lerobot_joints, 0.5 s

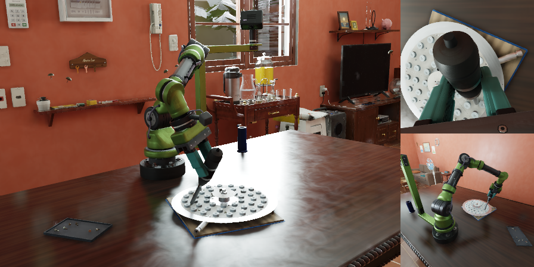R joints -8 41 -55 88 30 94 79, 458 -151 916, 23 32 -92, 26 -93 -26, 37. Camera 1256 -786 1228, -77 60 -21, 62 79 -3
{"j1.pos": -8.1, "j2.pos": 40.6, "j3.pos": -55.2, "j4.pos": 88.0, "j5.pos": 29.5, "j6.pos": 93.8, "j7.pos": 79.4, "grip.pos": 39}

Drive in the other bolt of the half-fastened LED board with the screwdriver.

{"j1.pos": -8.2, "j2.pos": 40.4, "j3.pos": -55.3, "j4.pos": 88.9, "j5.pos": 29.8, "j6.pos": 93.3, "j7.pos": 79.0, "grip.pos": 0}
